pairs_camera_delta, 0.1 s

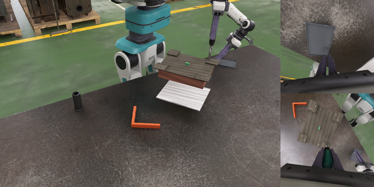R 348 -279 1184, -1 80 59, 24 -57 78, 27. L 502 -227 1584, -50 67 56, -11 58 -80, 8. Base. Camera 802, 0 -81 -59

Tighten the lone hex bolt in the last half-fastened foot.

R: position x=+3 y=+3 z=+1 rotation rx=-0.3 ry=+0.5 rz=-0.7 grip=-27 | L: position x=+1 y=+1 z=+0 rotation rx=+0.0 ry=+0.0 rz=+0.0 grip=+1 | base forward=+0 left=+0 turn_left=+0.0
